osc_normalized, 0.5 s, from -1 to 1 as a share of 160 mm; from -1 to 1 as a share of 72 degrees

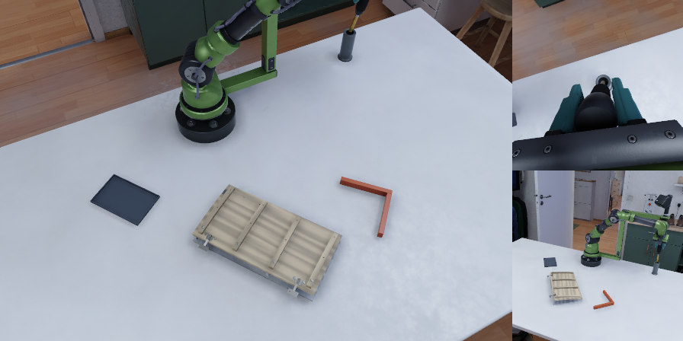R -23 507 246, -56 5 -83, 12 99 -2, 39. Camera 854 -260 967, -53 26 -81, 45 90 0

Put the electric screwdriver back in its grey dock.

[-0.156, 0.025, -0.263, -0.017, -0.120, 0.000, 1.00]
